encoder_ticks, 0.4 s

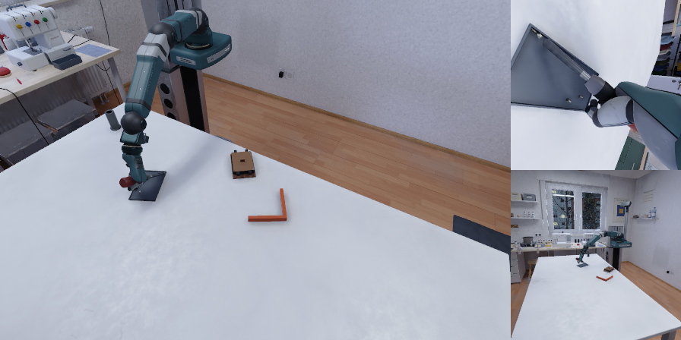R joints 73 76 48 19 -73, 260 -751 43, -45 -49 -74, 89 -30 -34, 0, tips 35 65 102, 20 40 64, 6 40 63. Torso joints 641. Base. Camera 942 -1101 780, -31 63 -71, 89 46 2
2879,2913,2589,2268,1216,0,35,65,102,20,40,64,6,40,63,641,0,0,2048

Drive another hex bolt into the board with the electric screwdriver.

2878,2910,2591,2269,1218,0,34,66,102,21,49,59,6,45,60,641,0,0,2048
